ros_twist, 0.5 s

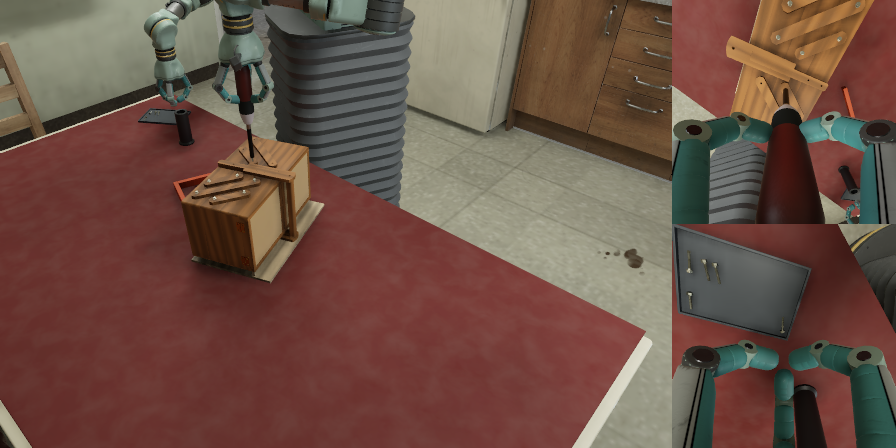R 507 -158 73, 0 0 -100, -70 71 0, 12, tips 0 -14 133, 12 7 132, -12 7 132. L 404 458 327, 0 2 -100, 99 17 0, 25, tips 0 23 132, 18 -9 132, -17 -8 132. Base. Camera 634 1547 835, -29 -74 -61, -93 37 -1

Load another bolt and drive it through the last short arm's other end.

right_twist: {linear: {x: 0.000, y: 0.000, z: 0.000}, angular: {x: 0.00, y: 0.00, z: 0.00}}
right_gripper: {position: 0.012}
right_thumb: {thumb_x: 0.000, thumb_y: 0.000, thumb_z: 0.000}
right_index: {index_x: 0.000, index_y: 0.000, index_z: 0.000}
right_middle: {middle_x: 0.000, middle_y: 0.000, middle_z: 0.000}
left_twist: {linear: {x: -0.001, y: 0.001, z: -0.003}, angular: {x: 0.00, y: 0.00, z: 0.00}}
left_gripper: {position: 0.011}
left_thumb: {thumb_x: 0.000, thumb_y: 0.000, thumb_z: 0.000}
left_index: {index_x: 0.000, index_y: 0.000, index_z: 0.000}
left_middle: {middle_x: 0.000, middle_y: 0.000, middle_z: 0.000}
cmd_vel: {linear: {x: 0.000, y: 0.000}, angular: {z: 0.000}}
